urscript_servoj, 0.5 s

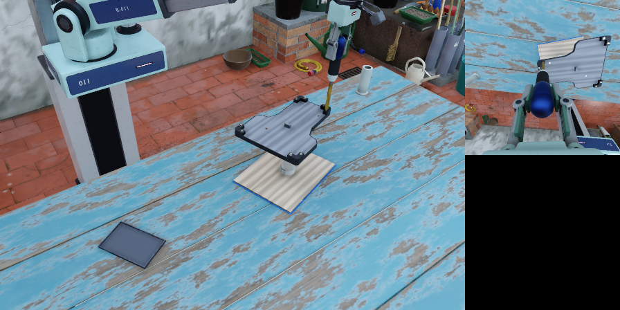R joints -38 106 177 177 1 -107 28, 663 478 389, -3 0 -100, 18 -98 0, 34. Torso joints 665. Base. Camera 1347 -303 878, -64 42 -65, 55 83 0
servoj([-0.6564, 1.8447, 0.177, 0.177, 0.0177, -1.8701, 0.4827])
rq_move(166)
set_torso([0.665])
set_base([0.000, 0.000, 0.0000])

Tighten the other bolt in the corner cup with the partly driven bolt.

servoj([-0.6556, 1.8412, 0.177, 0.177, 0.0196, -1.8691, 0.4828])
rq_move(255)
